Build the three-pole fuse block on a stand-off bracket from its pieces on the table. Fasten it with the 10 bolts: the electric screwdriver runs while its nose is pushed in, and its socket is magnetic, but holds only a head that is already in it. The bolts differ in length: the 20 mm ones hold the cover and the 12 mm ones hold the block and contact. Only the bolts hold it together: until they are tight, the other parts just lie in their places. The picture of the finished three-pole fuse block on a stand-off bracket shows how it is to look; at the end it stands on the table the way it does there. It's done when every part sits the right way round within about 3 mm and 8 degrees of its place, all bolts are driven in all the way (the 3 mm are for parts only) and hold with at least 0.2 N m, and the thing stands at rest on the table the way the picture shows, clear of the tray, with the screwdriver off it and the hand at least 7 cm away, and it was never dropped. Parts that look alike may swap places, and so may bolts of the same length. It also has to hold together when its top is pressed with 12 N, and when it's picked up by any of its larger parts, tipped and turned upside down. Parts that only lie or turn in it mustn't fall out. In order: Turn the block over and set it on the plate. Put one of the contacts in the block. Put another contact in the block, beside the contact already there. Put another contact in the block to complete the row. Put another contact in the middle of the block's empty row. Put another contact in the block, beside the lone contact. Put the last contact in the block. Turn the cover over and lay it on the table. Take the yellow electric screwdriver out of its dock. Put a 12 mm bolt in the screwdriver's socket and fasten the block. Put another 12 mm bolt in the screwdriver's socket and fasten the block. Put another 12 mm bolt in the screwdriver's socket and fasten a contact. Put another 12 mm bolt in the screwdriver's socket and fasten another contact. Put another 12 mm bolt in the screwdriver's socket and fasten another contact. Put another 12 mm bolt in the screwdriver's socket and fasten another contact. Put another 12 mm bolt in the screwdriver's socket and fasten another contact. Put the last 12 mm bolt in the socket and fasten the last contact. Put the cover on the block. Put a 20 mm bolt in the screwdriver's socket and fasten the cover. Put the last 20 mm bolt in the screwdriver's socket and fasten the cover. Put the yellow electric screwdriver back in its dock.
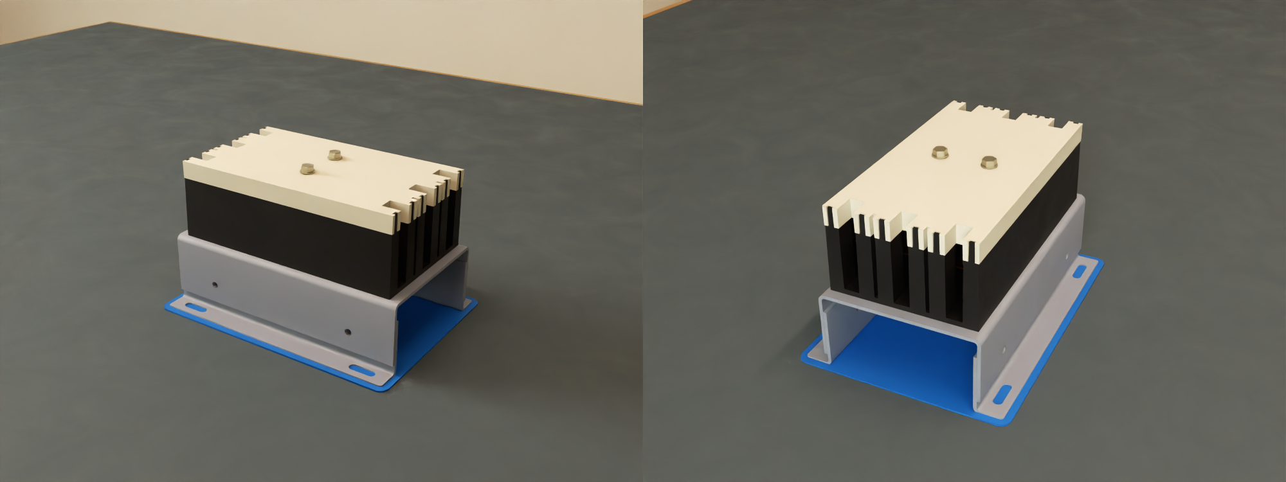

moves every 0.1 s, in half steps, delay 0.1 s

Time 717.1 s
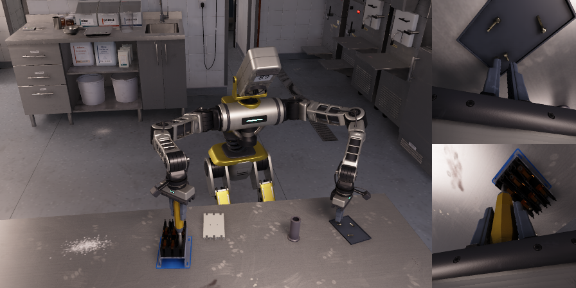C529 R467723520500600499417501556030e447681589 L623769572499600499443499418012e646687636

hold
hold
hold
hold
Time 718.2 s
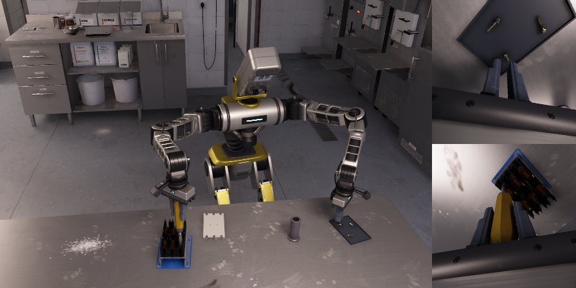C529 R468723520499600499417500556030e447686587 L623769573499600499443499418012e646687636

R498498500
R500496500
hold
hold
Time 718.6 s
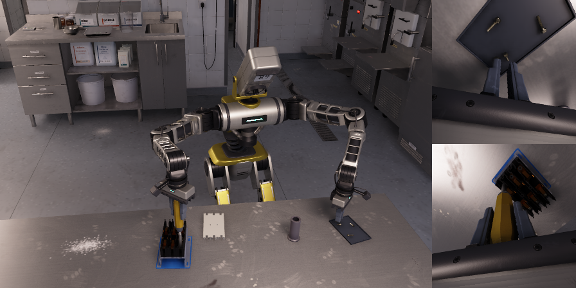C529 R467722520500600499417500556030e448686587 L623769572499600499443499418012e645687636

hold
hold
R500504500
R500508500
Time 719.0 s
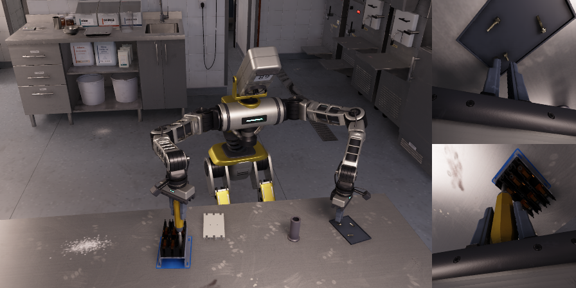C529 R467722520500600499417500556030e448686587 L623769572499600499443499418012e645687636

R500510500
hold
R498510500
hold
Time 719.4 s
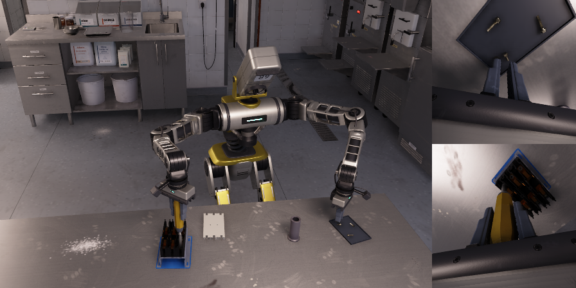C529 R467723520500600499417500556030e448686587 L623769572499600499443499418012e645687636

R498510500
R500510500
R500512500
hold
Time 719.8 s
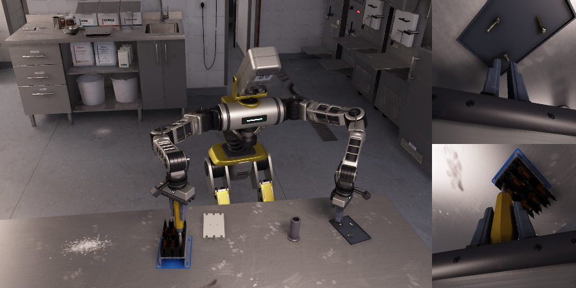C529 R467723520500600499417500556030e448686587 L623769572499600499443499418012e645687636

hold
R498512500
hold
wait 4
Re500516498
